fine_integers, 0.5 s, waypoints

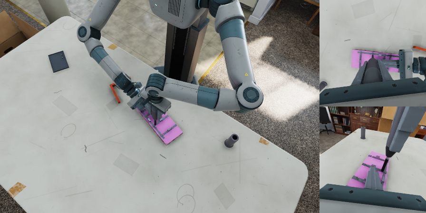R 491 223 32, 0 87 -49, 100 0 1, 0. L 531 240 139, -1 0 -100, 0 -100 0, 37. Base. Camera 890 502 1056, -39 -26 -88, -60 80 3
49147,22343,3174,-15695,-15836,-9327,0,53054,24038,13877,31415,-48,-111,3702,0,0,0

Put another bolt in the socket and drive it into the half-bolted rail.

49183,22265,2757,-15769,-15895,-9219,0,53061,24044,13596,31383,-48,-97,45,1,8,2
